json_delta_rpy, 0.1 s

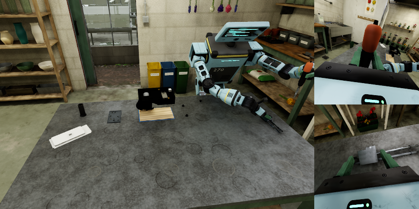R 606 127 813, -7 82 -57, 100 8 0, 78. L 723 169 1170, 34 -94 0, -94 -34 0, 29. Base. Camera 1599 -774 1593, -84 9 -54, 11 99 0

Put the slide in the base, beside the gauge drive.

{"right": {"position": {"x": 0.3, "y": 3.0, "z": -1.0}}, "left": {"grip": 0.00}}
